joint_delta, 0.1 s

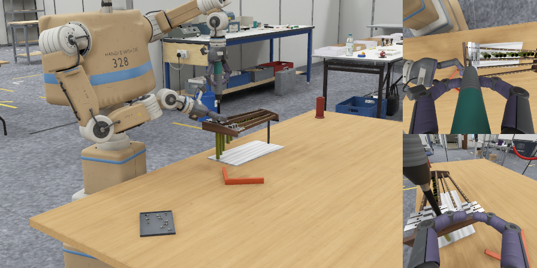R joints 13 -6 -57 98 10 -45 93, 398 142 181, 63 65 -42, 72 -70 0, 9, tips 0 -13 130, 0 13 130. L joints 117 25 -101 111 -82 22 65, 355 188 292, 0 -1 -100, 35 94 -1, 24, tips 0 21 129, 0 -19 130. Torso joints 538. Base. Camera 1088 -1554 640, -40 87 -27, 91 41 -3

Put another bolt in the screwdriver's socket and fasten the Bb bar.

R500500500501500499500500i500500500 L517546458497548523459485t500487494i500521488 B500500500
